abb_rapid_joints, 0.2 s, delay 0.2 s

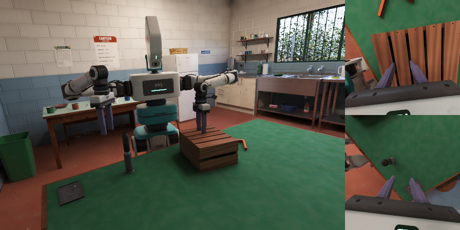R joints 100 59 -80 95 -83 108 -22, 461 -340 268, 0 0 -100, 87 -50 0, 53. L joints 101 49 -101 122 95 -84 -18, 376 185 150, 0 0 -100, 100 0 0, 53. Torso joints 334. Base. Camera 1371 -314 555, -92 30 -26, 32 95 -5
T_ROB_R: MoveAbsJ [100.1,59.1,-80.2,95.1,-83.1,107.9,-22.5], vmax, fine, tool0;
T_ROB_R: g_MoveTo 52.6;
T_ROB_L: MoveAbsJ [101.2,49.0,-100.8,122.0,95.0,-84.3,-17.6], vmax, fine, tool0;
T_ROB_L: g_MoveTo 52.6;
Set_torso [333.8];
Set_base [0.0,0.0,0.0];

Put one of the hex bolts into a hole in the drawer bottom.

T_ROB_R: MoveAbsJ [99.0,59.9,-80.1,94.2,-84.1,107.4,-32.6], vmax, fine, tool0;
T_ROB_R: g_MoveTo 41.6;
T_ROB_L: MoveAbsJ [103.8,49.3,-98.4,121.5,98.7,-87.2,-18.3], vmax, fine, tool0;
